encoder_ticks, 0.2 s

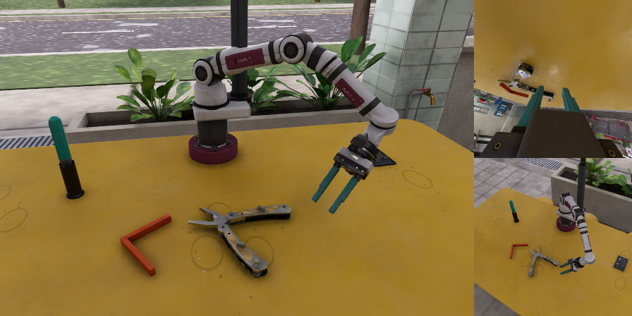R joints -46 66 62 -71 93 -91, 435 222 69, 30 -65 -70, 81 56 -18, 38. Camera 1041 -95 548, -87 15 -48, 17 99 0
1520,2796,2752,1241,3101,1014,38

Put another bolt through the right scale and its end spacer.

1471,2777,2754,1306,3097,960,38
